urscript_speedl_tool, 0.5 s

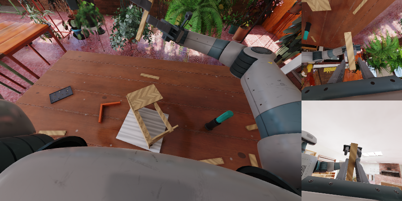R -12 161 474, -74 -50 -45, -52 0 85, 26. L -27 116 466, 74 50 45, -52 1 85, 50. Base. Camera 619, 0 85 53, 100 0 0

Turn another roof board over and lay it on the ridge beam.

speedl(in_tool([-0.110, -0.099, -0.028, 0.52, -0.44, -0.40]), a=5) # right
rq_move(255) # right
speedl(in_tool([-0.057, 0.114, 0.075, -0.04, 0.12, -0.36]), a=5) # left
rq_move(155) # left
set_base([0.000, 0.000, 0.000])
